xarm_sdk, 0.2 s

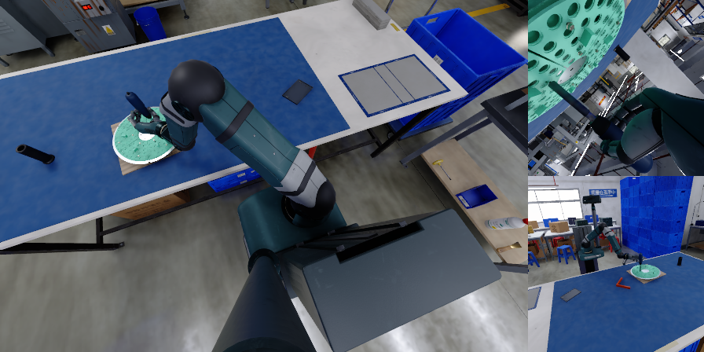R 605 441 152, 100 8 -1, -8 100 1, 24, tips 15 29 123, 21 67 125, 4 68 125. Base. Camera -7 155 704, 34 -12 -93, -33 -95 0
arm.set_servo_cartesian([605.3, 440.8, 152.0, 158.1, 89.1, 162.9])
arm.set_gripper_position(213)
arm.move_thumb(15.5, 28.7, 123.4)
arm.move_index(20.9, 67.3, 125.2)
arm.move_middle(4.5, 68.1, 124.6)
base.move(0.0, 0.0, 0.0)

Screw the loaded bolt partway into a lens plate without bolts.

arm.set_servo_cartesian([605.8, 440.8, 163.4, 164.5, 89.0, 169.2])
arm.set_gripper_position(80)
arm.move_thumb(18.6, 53.8, 114.3)
arm.move_index(20.0, 49.5, 119.8)
arm.move_middle(4.5, 59.2, 121.0)
